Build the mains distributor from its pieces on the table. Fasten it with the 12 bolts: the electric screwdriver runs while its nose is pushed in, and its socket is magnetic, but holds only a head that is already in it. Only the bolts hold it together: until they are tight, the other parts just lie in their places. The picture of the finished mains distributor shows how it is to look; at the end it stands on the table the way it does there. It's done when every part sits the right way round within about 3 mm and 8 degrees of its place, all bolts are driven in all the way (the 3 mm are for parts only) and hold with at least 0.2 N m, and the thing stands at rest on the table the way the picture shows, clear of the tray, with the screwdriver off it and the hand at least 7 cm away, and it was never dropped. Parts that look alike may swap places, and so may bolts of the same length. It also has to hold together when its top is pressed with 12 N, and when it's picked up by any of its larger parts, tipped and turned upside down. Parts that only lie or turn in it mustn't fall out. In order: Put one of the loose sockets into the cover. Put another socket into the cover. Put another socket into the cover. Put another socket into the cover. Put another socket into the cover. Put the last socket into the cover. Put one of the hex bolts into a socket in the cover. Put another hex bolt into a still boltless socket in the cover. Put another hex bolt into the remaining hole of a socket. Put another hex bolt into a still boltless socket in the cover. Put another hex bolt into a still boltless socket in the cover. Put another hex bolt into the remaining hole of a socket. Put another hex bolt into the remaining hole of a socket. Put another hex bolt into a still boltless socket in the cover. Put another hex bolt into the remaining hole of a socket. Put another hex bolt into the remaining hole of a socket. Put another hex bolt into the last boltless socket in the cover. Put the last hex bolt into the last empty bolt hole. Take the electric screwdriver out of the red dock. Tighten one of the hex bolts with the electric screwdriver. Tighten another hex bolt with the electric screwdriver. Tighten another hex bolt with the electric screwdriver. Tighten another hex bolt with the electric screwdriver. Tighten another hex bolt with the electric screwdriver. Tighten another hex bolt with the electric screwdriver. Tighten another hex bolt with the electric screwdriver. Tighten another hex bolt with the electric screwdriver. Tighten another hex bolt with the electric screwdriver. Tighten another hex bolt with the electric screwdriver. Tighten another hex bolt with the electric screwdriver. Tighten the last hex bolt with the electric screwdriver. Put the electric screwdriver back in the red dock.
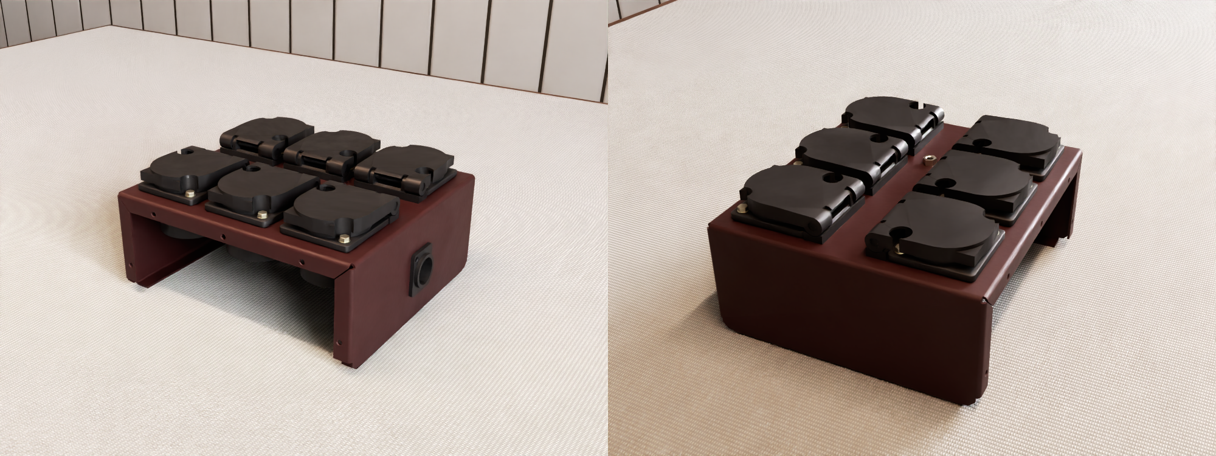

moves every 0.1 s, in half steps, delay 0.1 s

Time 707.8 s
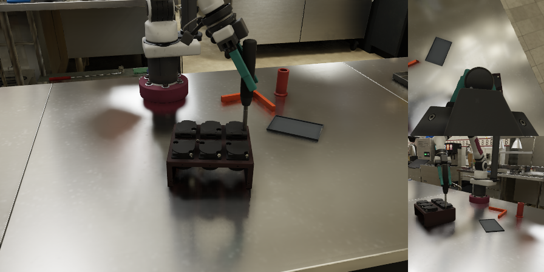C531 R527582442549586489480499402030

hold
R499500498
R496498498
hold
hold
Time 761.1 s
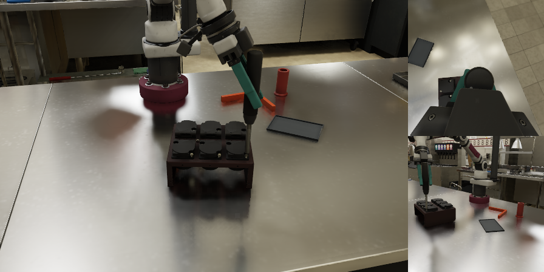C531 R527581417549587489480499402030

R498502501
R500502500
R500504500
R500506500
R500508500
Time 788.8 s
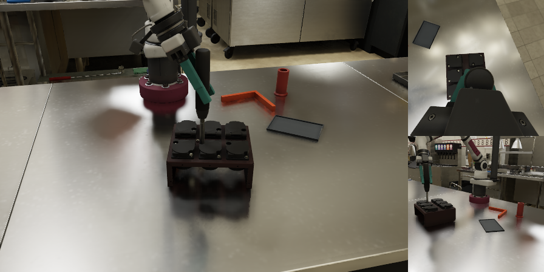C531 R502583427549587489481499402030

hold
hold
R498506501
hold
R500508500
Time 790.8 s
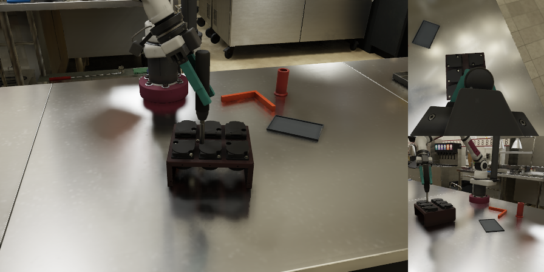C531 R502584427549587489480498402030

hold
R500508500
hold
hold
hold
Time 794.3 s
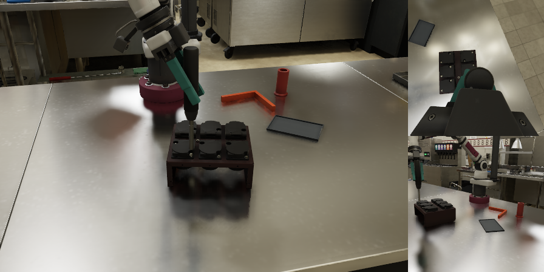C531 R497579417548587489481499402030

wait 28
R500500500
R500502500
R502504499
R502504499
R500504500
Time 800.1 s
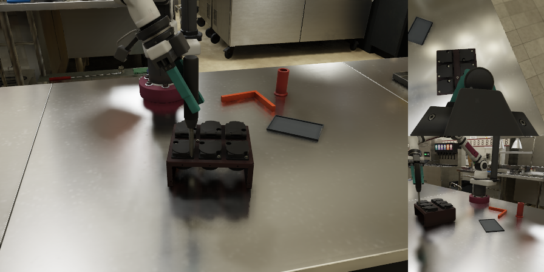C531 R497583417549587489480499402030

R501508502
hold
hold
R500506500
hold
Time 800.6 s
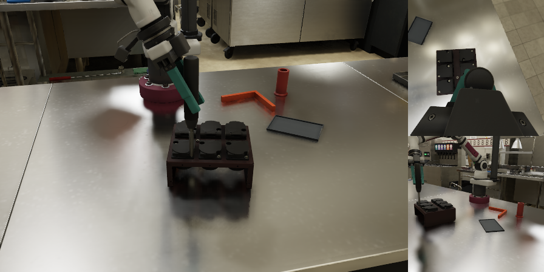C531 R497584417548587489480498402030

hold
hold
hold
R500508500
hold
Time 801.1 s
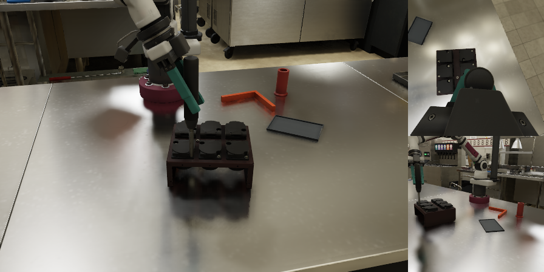C531 R497584417548587489480499402030

hold
hold
hold
hold
hold
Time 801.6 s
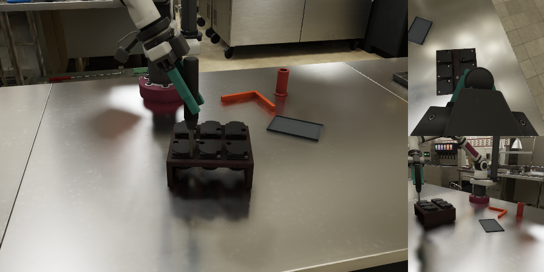C531 R497584417548587489480499402030

R500508500
hold
hold
hold
hold
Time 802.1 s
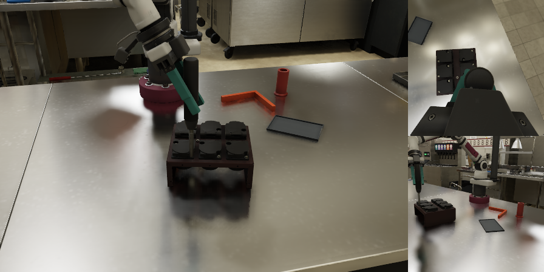C531 R497584417549587489480499402030

hold
hold
hold
R498508501
hold
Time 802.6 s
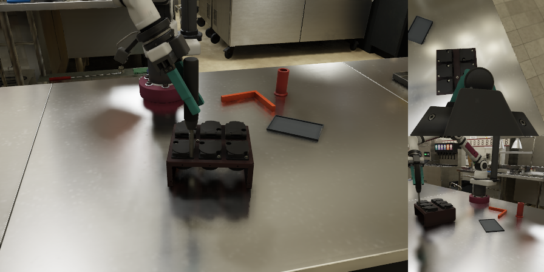C531 R497584417549587489481499402030

hold
hold
hold
hold
hold
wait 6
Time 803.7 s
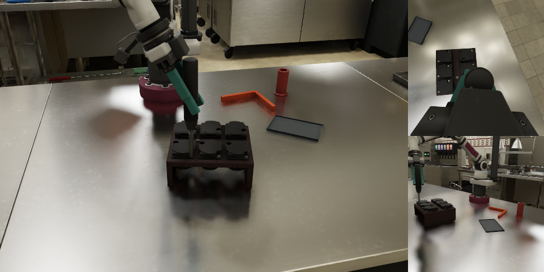C531 R496584417549587489480498402030

hold
hold
hold
hold
hold
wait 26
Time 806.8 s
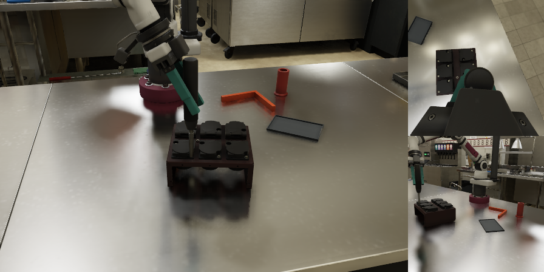C531 R496584417549587489480498402030

hold
hold
hold
R501502502
R503496500
R503492500
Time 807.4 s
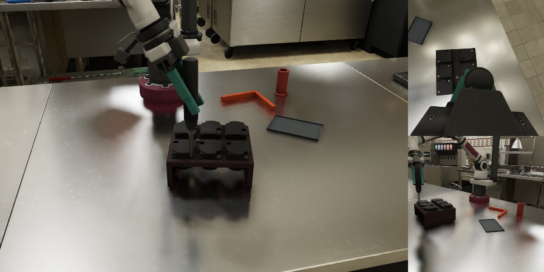C531 R497584417548587489480498402030

R501490502
R500480500
R500472500
R492478507
R483486517
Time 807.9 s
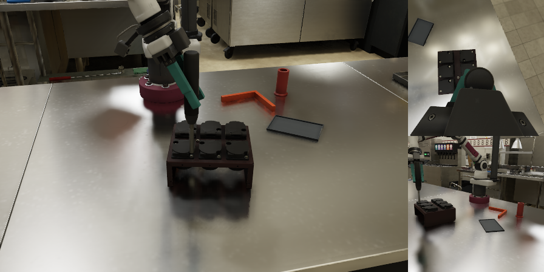C531 R497580418548587489480499402030

R471494531
R463496540
R463498537
R472502529
R483504517
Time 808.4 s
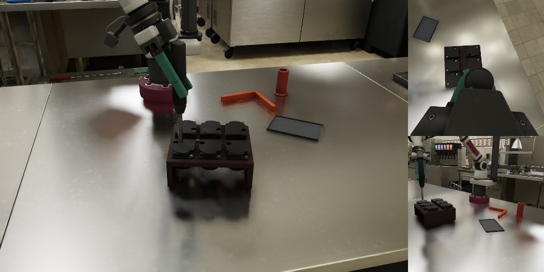C531 R488579427549587489480498402030

hold
R498502501
hold
hold
hold
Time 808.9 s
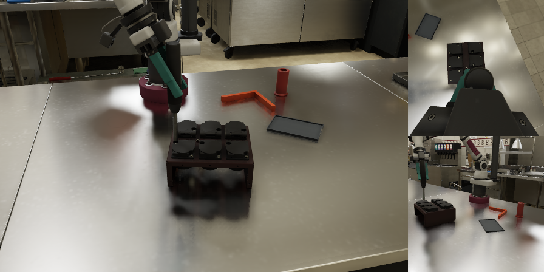C531 R487580427548587489481499402030

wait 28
R499500498
R499502498
R500504500
R501504502
R500504500
R500504500
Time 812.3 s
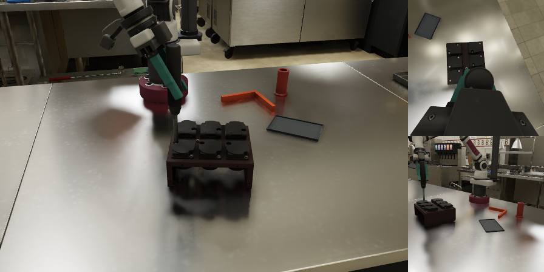C531 R488581427548587489481499402030

R500504500
R500502500
R499504498
R499506498
R499508498
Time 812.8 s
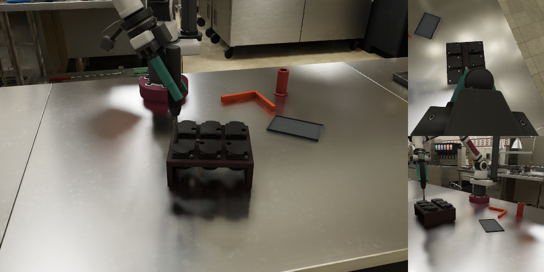C531 R487582427549587490481499402030

R497510500
R498510501
R500508500
hold
R500506500
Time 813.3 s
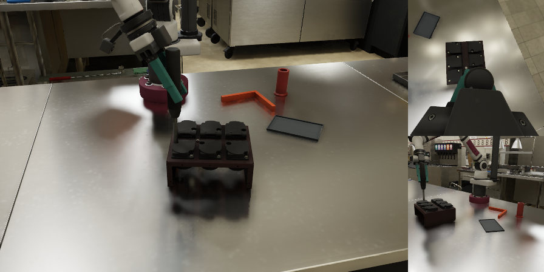C531 R487583427548587489481499402030

hold
hold
R500506500
hold
hold
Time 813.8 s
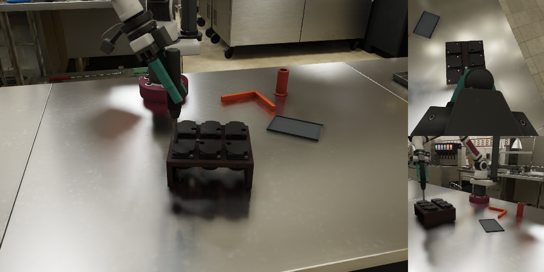C531 R487583427549587489481499402030

hold
R500506500
hold
R500506500
hold
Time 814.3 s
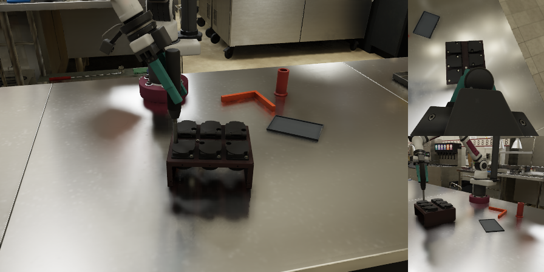C531 R487583427549587489481499402030

hold
R501506502
hold
hold
R502506499
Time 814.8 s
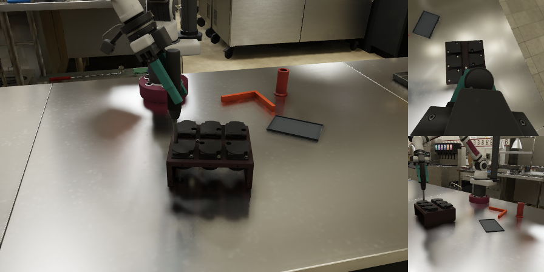C531 R487583427548587489481499402030

hold
hold
R501506502
hold
hold
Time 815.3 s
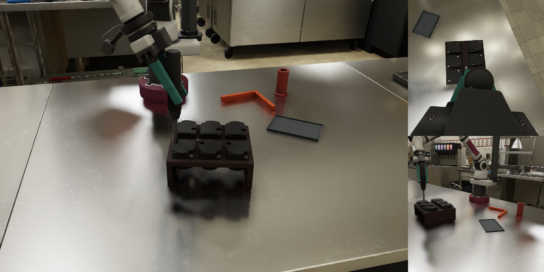C531 R487584427548587489481499402030

hold
R502506499
hold
hold
R501506502
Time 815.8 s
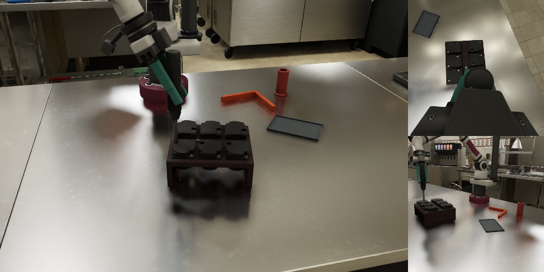C531 R487584427548587490481499402030

hold
R500506500
hold
hold
R501506502
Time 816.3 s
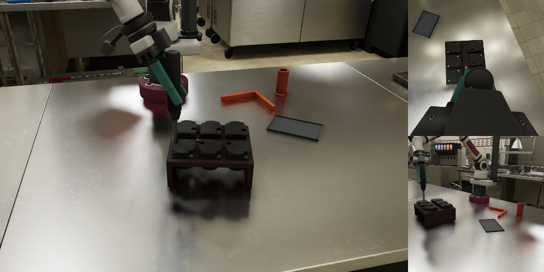C531 R487584427548587489481499402030

hold
R500506500
R500508500
hold
hold
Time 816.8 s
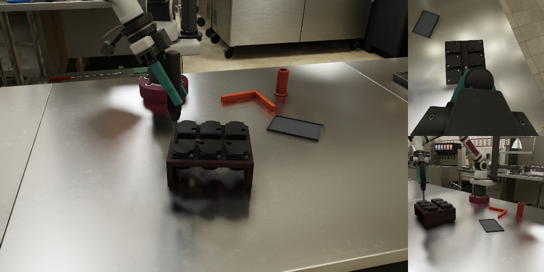C531 R487584427548587489481499402030

hold
hold
hold
hold
hold
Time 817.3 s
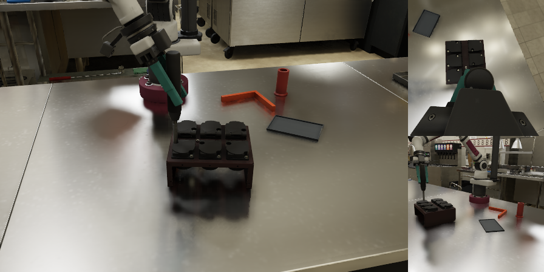C531 R487584427548587489481499402030

hold
R501506502
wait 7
R500500500
R500494500
R500492500
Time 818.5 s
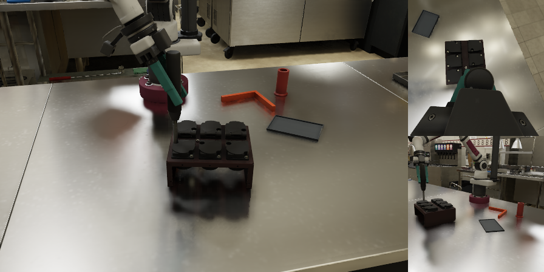C531 R487584427548587489481499402030

R501488502
R501476502
R500472503
R505480509
R510490518
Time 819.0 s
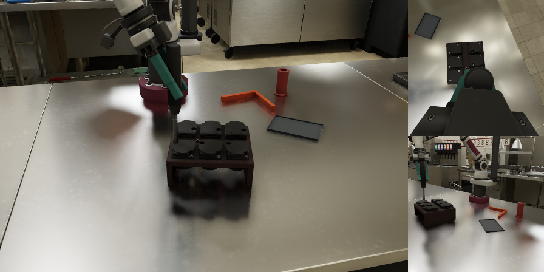C531 R487579428548587489480499402030

R519494531
R527494546
R532496552
R530498550
R526500539
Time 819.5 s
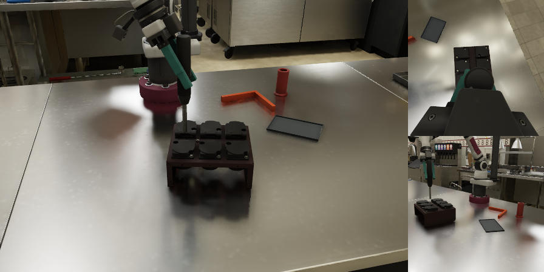C531 R495578439548587489480498402030

R518500527
R510502515
R504504505
hold
hold
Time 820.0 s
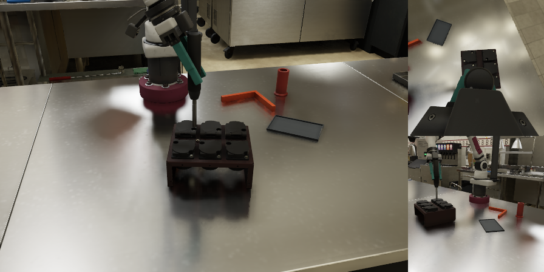C531 R498579443549587489481499402030

hold
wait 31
R499502498
R499506498
R497506500
R498506501
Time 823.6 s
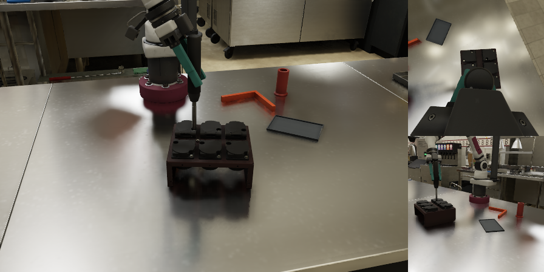C531 R497581442548587489481499402030

R500504503
R501502502
R500504500
R500506500
R498506501
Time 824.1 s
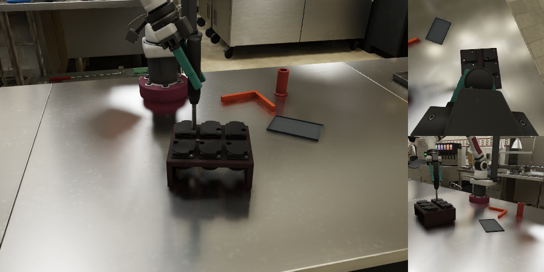C531 R497582443548587489481499402030

R498508501
R500508500
R500508500
hold
R500506500
